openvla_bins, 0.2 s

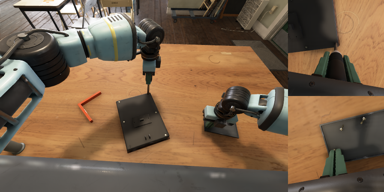R 304 137 571, 0 59 80, 97 18 -14, 2. L 21 -81 566, 0 59 81, 5 -81 59, 31. Base. Head 3 54. Camera 557, 0 -59 -81

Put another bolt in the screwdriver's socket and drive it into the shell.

128 127 126 128 128 128 10 128 128 128 128 128 128 2 128 128 128 128 128
